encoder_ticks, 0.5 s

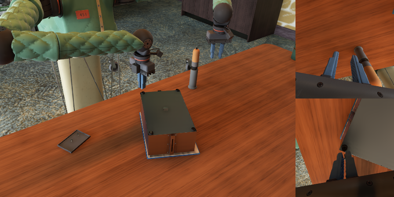R joints 94 30 -100 118 -92 82 -11, 622 13 164, 0 -1 -100, 99 16 0, 6. L joints 98 72 -100 118 91 -87 15, 658 424 212, 0 0 -100, -50 -87 0, 28. Torso joints 637. Camera 1477 -538 791, -68 46 -57, 56 83 0
3115,2389,914,3393,1002,2983,1921,6,3168,2870,914,3386,3084,1056,2219,28,637

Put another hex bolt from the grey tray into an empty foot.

3111,2382,911,3387,1000,2984,1916,4,3168,2870,914,3386,3083,1057,2219,28,637
